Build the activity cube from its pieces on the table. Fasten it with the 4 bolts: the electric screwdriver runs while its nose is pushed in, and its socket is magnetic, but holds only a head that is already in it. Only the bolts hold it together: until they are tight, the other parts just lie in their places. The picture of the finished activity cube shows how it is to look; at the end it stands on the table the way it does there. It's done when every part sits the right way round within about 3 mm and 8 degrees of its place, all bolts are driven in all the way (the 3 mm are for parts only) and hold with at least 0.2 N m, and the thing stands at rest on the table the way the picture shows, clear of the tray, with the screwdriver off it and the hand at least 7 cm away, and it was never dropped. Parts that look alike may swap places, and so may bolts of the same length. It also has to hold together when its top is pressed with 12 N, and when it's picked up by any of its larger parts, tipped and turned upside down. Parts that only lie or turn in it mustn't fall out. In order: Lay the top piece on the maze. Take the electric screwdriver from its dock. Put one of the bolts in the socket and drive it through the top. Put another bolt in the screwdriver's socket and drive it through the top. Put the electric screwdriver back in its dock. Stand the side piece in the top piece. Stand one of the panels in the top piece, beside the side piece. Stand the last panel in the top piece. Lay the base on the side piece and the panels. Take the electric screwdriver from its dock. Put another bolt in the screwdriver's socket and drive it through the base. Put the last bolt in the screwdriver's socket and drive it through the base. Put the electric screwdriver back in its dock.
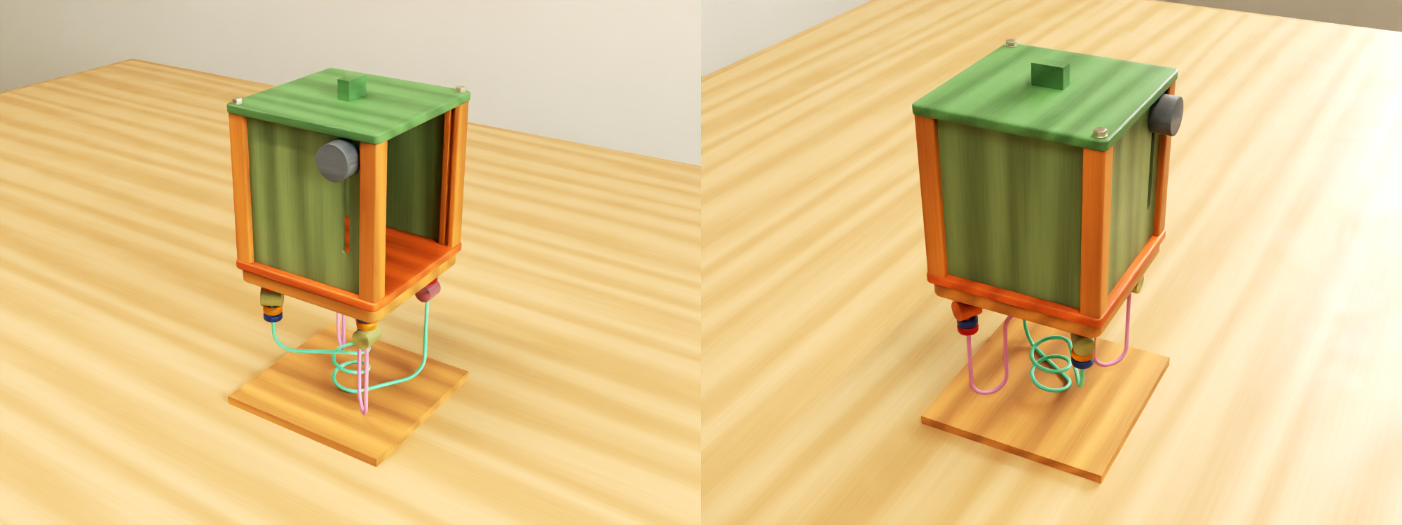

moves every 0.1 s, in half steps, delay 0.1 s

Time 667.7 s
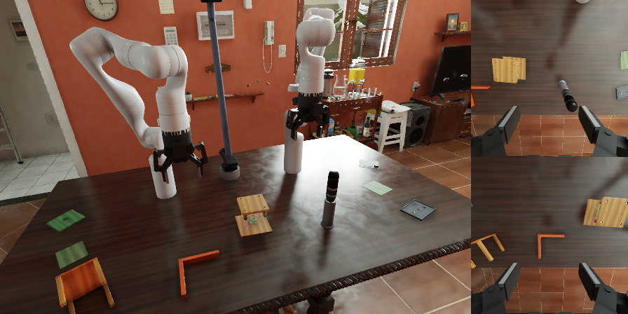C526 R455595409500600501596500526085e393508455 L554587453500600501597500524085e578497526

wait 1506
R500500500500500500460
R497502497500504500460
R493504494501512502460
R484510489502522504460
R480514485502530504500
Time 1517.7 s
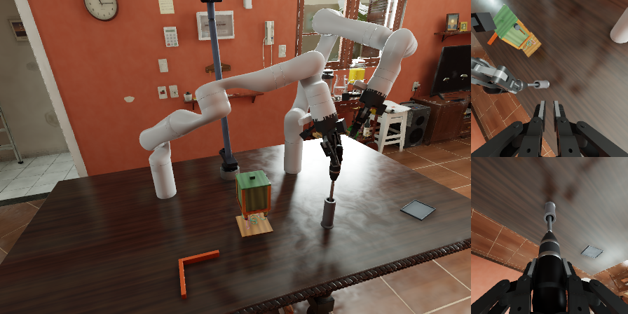C526 R576603438530593479557500582036e478550445 L597590464459590489545531584012e592498538

R497572503
R497564503e498532475
R498544501
R500530500
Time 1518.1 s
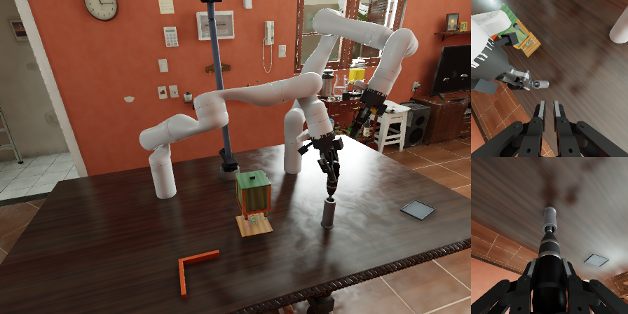C526 R575618438530593479557500582036e477556439 L597589464459591489545530584012e592498537

R502520499
R499518498
R500516500
R500516500
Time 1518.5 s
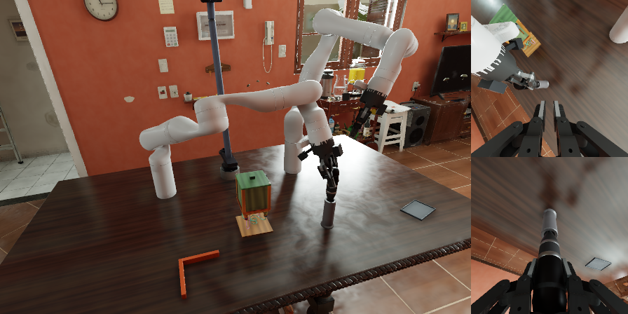C526 R575623438530593479557500582036e477559438 L597590464459591489545530584012e592498537

R498516501
R497510499
hold
hold
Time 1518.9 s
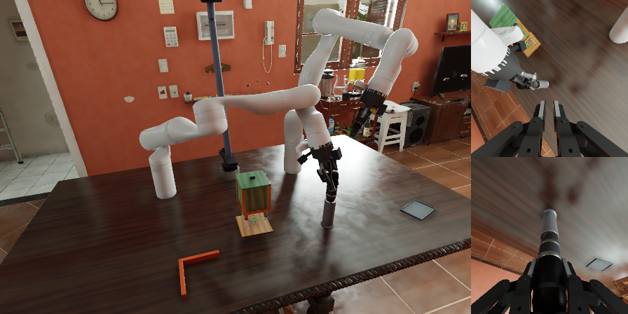C526 R576625438531593479557500582036e476559436 L597589464459591489545530584012e592498537

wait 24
R498504501501500502522
hold
hold
hold
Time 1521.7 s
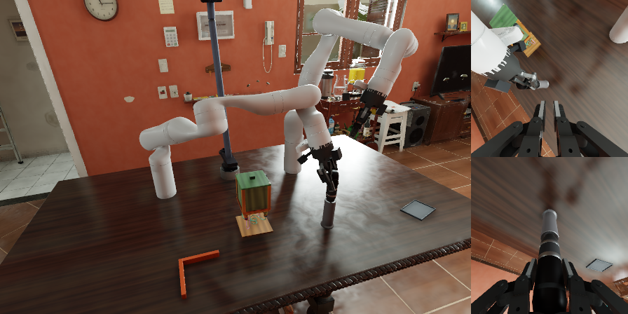C526 R575625438531593479557499582050e476560436 L597589464459591489545530584012e592498537

hold
hold
R500492500
R500478500
R500458500
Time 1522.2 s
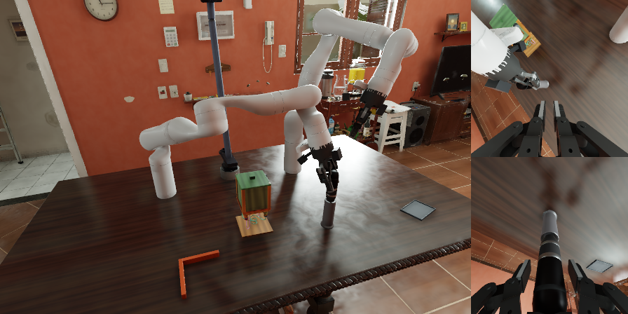C526 R575625438530593480557500582058e476560436 L597589464459591489545530584012e592498537

R501446502
R502438499e504478518
R502438499
R502444499
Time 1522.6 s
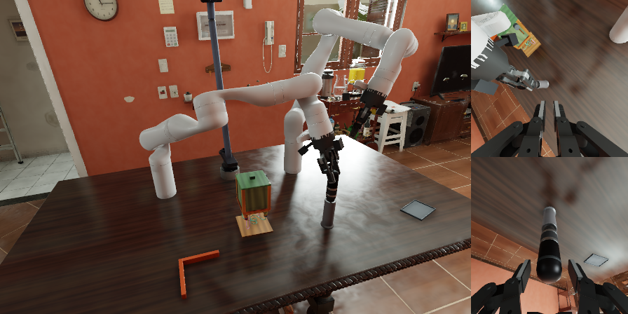C526 R576615438530593480557499582058e477555440 L597589464459591489545530584012e592498537

R501454502
R500470500
hold
R501500502
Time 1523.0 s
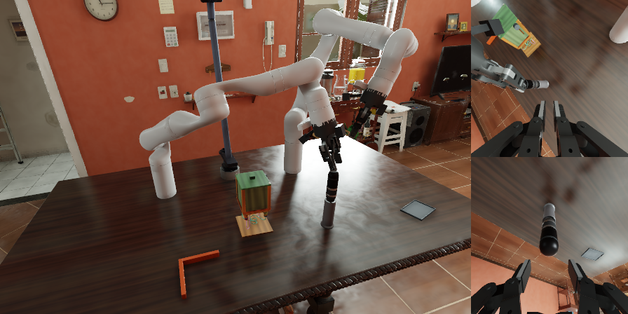C526 R576605438530593479557500582058e477551443 L597589464459591489545530584012e592498537

hold
hold
hold
hold
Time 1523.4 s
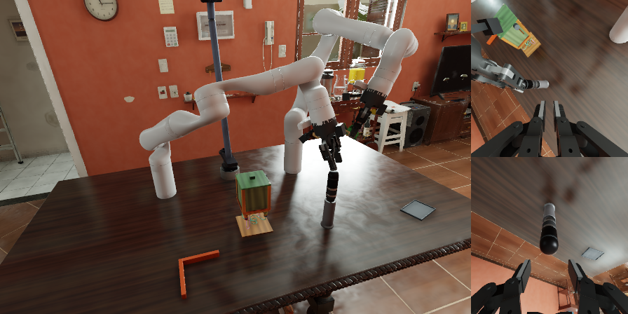C526 R576605438530593480557500582058e477551444 L597589464459591489545530584012e592498537

hold
hold
hold
hold
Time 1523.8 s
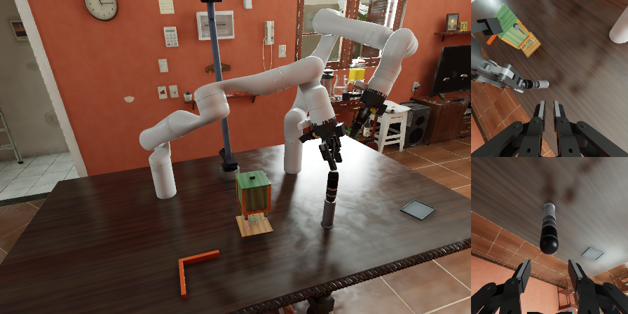C526 R576605438530593479557500582058e477551444 L597589464459591489545530584012e592498537

hold
hold
hold
hold
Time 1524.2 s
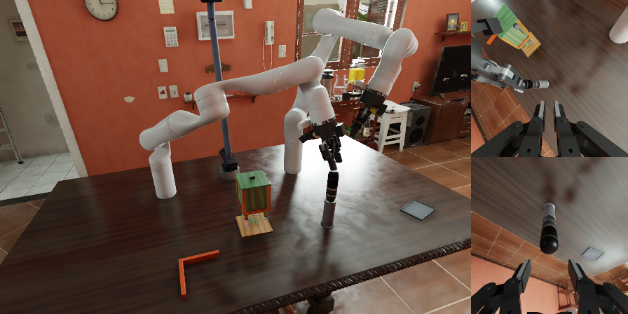C526 R576605438530593479557500582058e477551444 L597589464459591489545530584012e592498537

done
